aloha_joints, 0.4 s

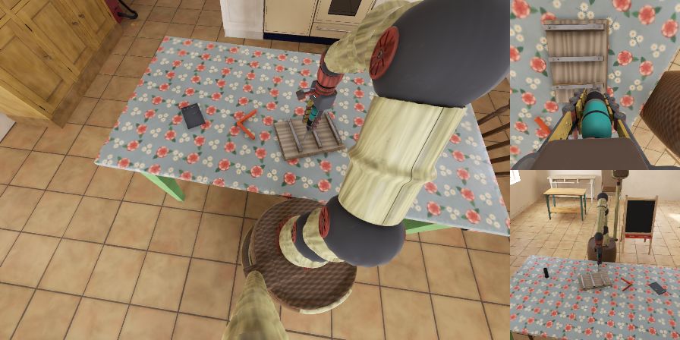R joints 27 -2 30 105 0 49 68, 439 -204 960, -2 1 -100, -100 7 2, 34. Torso joints 155. Base. Camera 31 171 1623, 38 -13 -91, -31 -95 0
[0.464, -0.040, 0.519, 1.836, 0.004, 0.854, 1.180, 0.26, 0.155, 0.000, 0.000, 0.000]

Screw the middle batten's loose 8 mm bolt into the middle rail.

[0.501, 0.155, 0.477, 1.620, 0.013, 0.908, 1.289, 0.00, 0.155, 0.000, 0.000, 0.000]
